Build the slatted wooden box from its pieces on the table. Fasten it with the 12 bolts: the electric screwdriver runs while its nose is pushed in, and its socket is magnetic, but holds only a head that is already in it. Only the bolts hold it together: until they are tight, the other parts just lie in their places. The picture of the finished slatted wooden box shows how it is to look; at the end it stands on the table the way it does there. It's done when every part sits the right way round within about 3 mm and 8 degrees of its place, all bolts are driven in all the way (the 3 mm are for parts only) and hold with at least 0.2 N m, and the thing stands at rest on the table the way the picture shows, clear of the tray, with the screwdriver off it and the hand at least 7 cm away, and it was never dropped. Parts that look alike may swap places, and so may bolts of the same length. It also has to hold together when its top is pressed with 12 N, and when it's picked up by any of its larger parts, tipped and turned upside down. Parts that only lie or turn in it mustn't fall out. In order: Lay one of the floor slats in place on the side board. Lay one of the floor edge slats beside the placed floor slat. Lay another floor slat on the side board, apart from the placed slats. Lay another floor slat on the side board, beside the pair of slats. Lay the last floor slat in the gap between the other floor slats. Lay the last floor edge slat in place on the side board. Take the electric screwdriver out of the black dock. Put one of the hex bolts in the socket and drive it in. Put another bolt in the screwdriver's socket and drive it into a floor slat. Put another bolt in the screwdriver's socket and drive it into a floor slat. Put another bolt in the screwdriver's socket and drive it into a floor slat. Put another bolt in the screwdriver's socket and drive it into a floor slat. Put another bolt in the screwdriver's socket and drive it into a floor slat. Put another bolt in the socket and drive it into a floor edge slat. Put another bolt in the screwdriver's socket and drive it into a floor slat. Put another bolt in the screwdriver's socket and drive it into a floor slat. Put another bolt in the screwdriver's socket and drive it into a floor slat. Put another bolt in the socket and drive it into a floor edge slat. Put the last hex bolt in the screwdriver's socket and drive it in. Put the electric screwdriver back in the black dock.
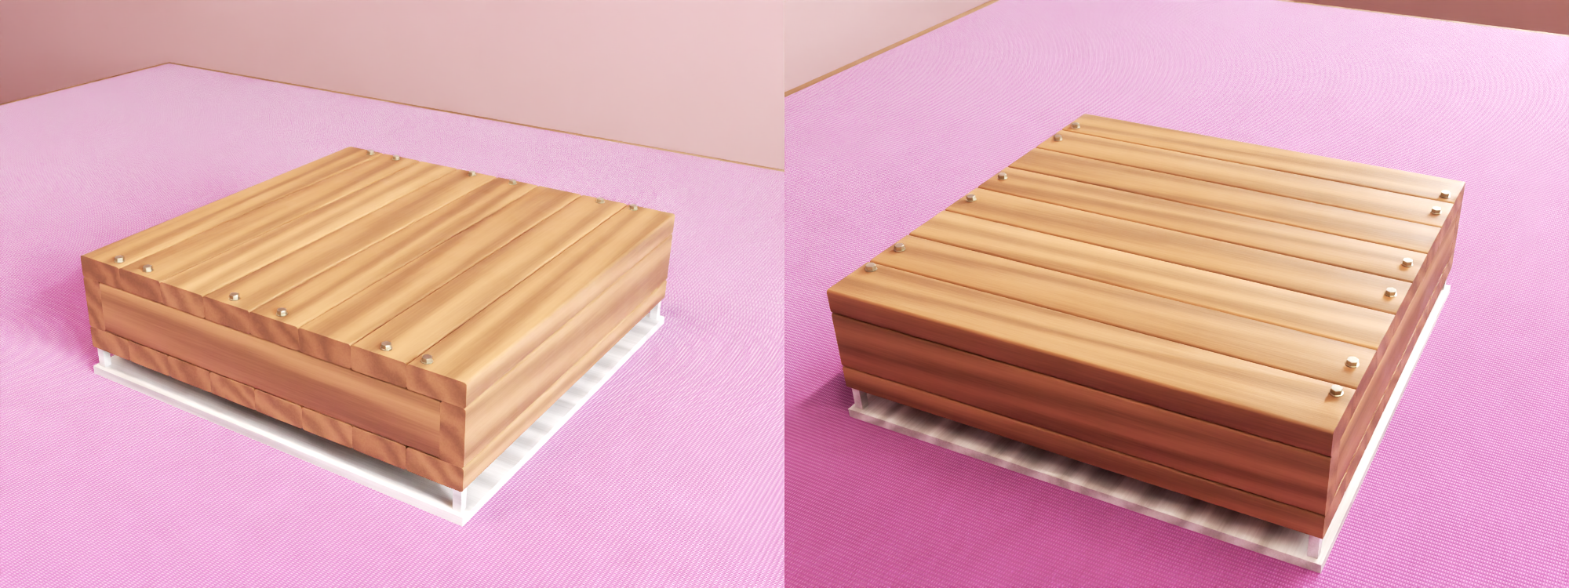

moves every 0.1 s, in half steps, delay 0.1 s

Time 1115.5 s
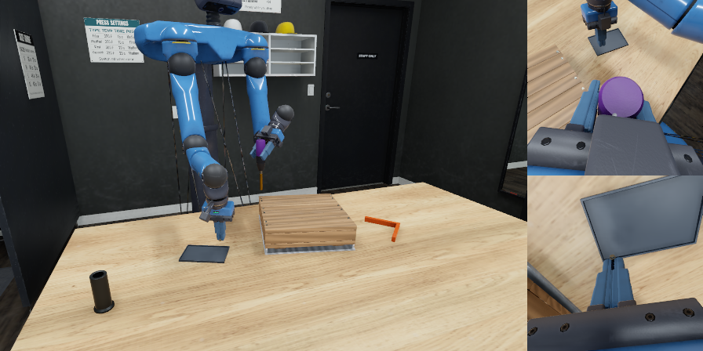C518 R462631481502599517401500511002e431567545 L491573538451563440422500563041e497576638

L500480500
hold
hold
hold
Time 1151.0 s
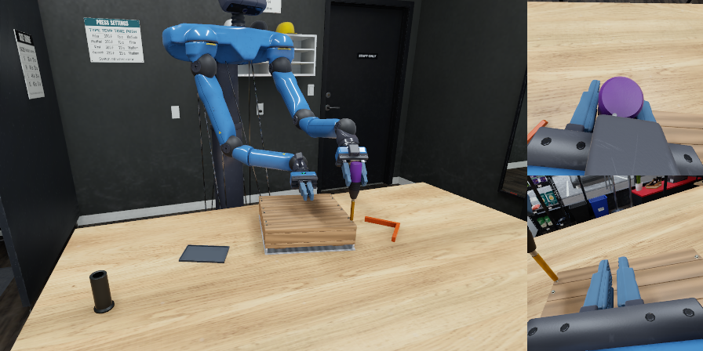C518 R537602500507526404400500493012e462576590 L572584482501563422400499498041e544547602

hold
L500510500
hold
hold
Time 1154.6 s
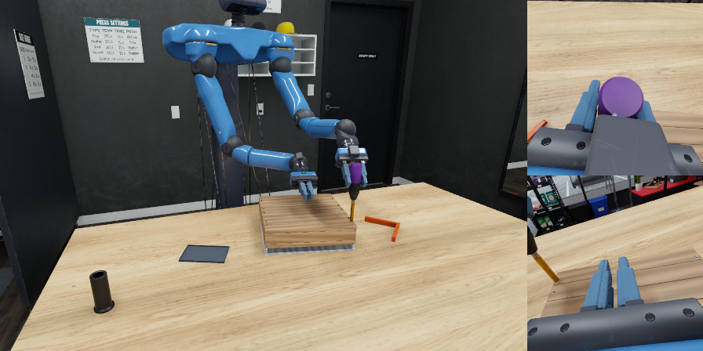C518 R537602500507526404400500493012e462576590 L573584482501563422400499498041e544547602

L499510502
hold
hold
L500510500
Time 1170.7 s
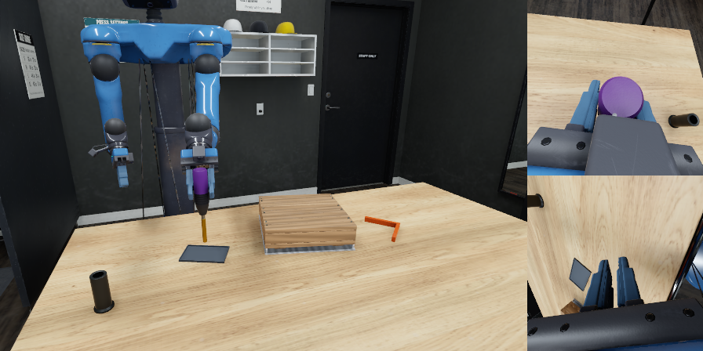C518 R358598517521586453454551572012e315580612 L446573422512564424401500485041e434557544

B513447453
B511454460
B510463467
B507475477
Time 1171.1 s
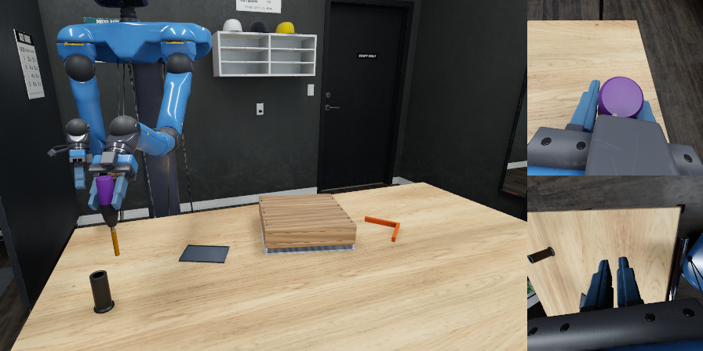C518 R324598514515586451463551578012e294580613 L399572408502564423400500497041e403557531

B504487488
hold
hold
hold
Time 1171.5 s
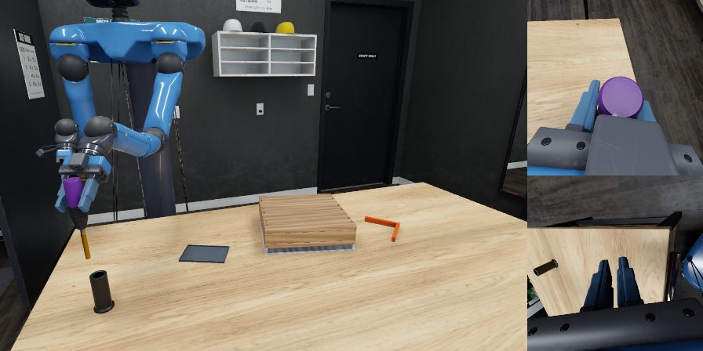C518 R319597514514586450465551578012e291580613 L393572407500563423400500499041e398557529

hold
hold
hold
hold
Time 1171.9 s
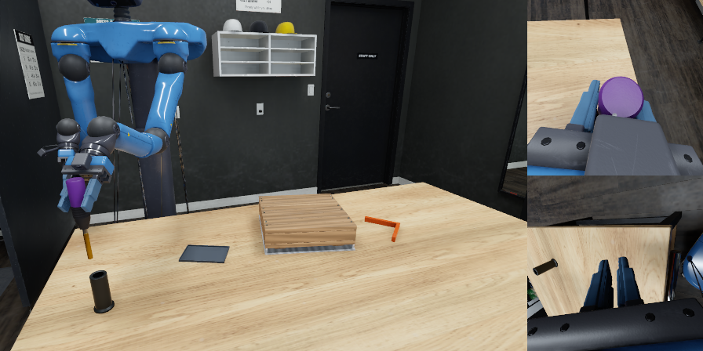C518 R319598514514586450465551578012e291580613 L392572407500563423400500500041e398557529

hold
hold
hold
hold
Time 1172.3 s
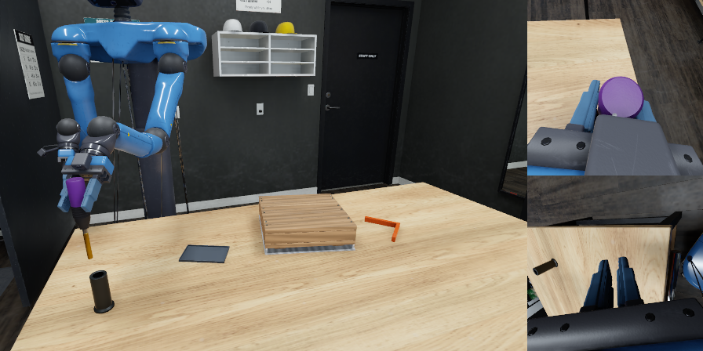C518 R319597514513586450464551578012e291580613 L393572407500563423400500500041e398557529

hold
hold
hold
hold
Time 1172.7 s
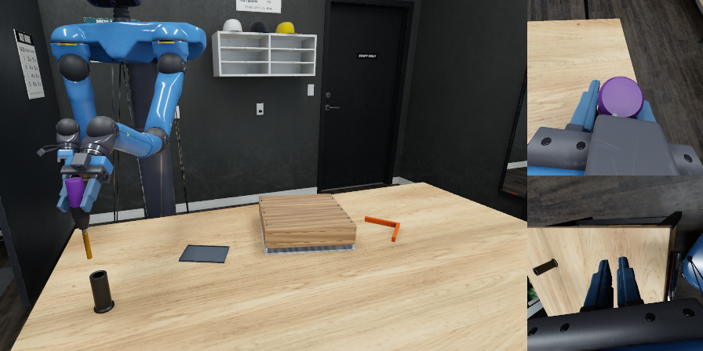C518 R319597514514586450464551578012e291580613 L393572407500563423400500500041e398557529

hold
hold
hold
hold
hold
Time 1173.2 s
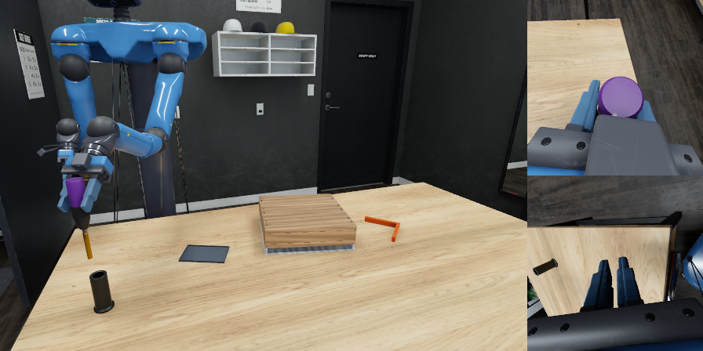C518 R319597514514586450464551578012e291580613 L393572407500563423400500500041e398557529

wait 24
L504498501
L511498499500498500500
L515504497
L514510496
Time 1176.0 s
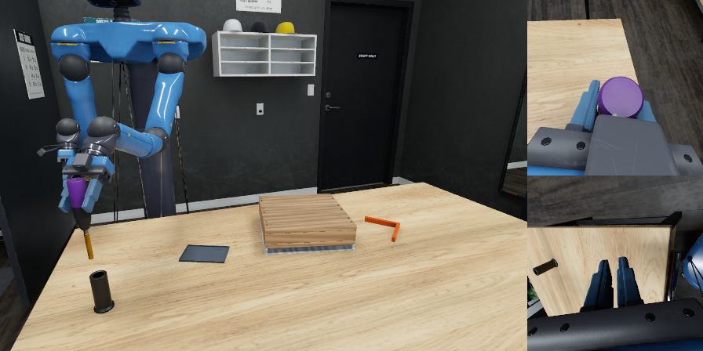C518 R319597514514586450464551578012e291580613 L394573406501563423400500499041e399556528

L512514497
L508516499499498502500
L504514501
L502508501
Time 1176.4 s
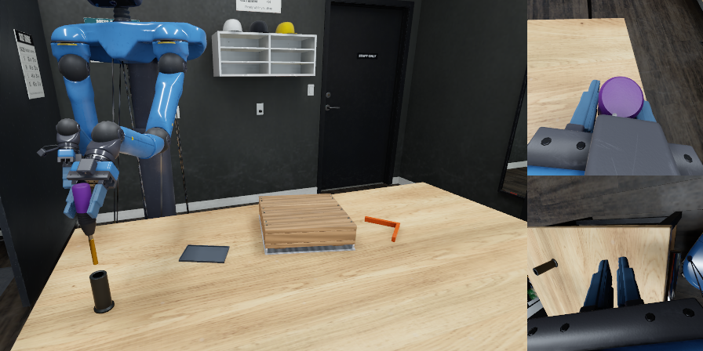C518 R319597514514586450464551578012e291580613 L397577405501563423400499498041e400557529

L500504503
hold
hold
hold
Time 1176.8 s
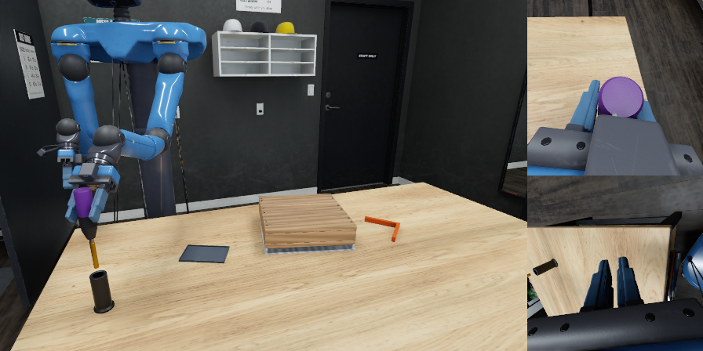C518 R319597514514586450464551578012e291580613 L397578406501563422400499498041e400557529

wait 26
L499498502
L500502500500500497500
L500510500
L502516501
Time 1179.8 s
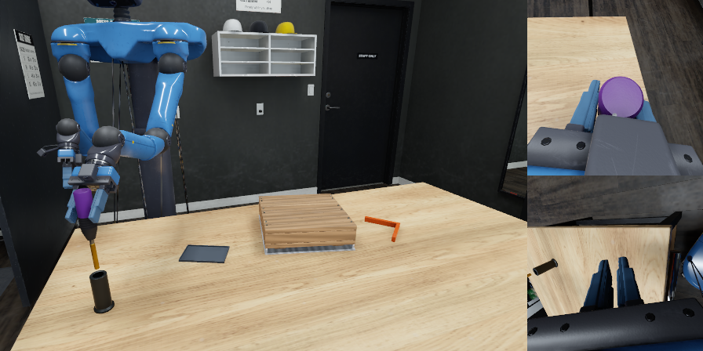C518 R319597514514586450464551578012e291580613 L397580405502563422400500498041e399557529

L502522501
L502526501
L500530503
L500538503
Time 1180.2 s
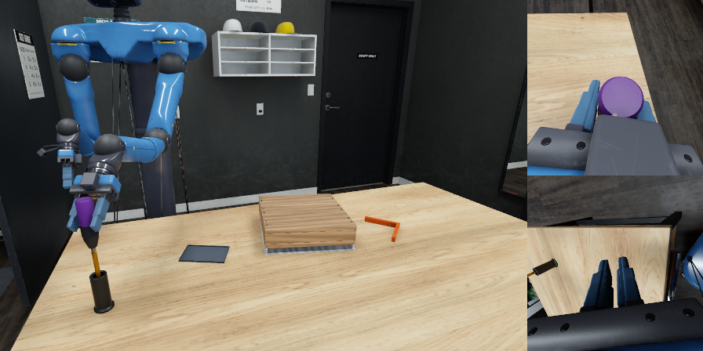C518 R319597514514586450464551578012e291580613 L397587405502563422400500498041e400558530

L500544503
L500548503
L500550503
L499546502
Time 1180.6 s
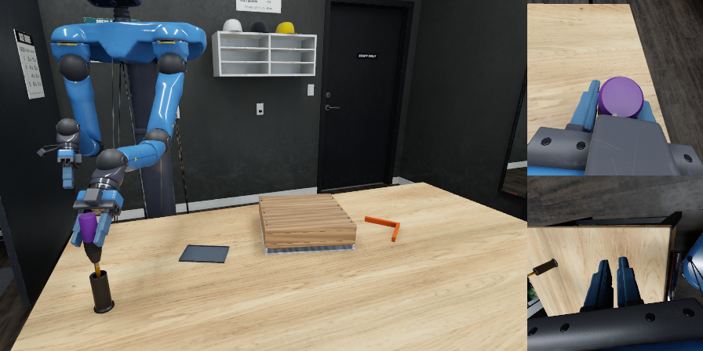C518 R319597514514586450464551578012e291580613 L397597405502563422400500498041e400558531

L499540502
L499530502
L500522503
L500512503
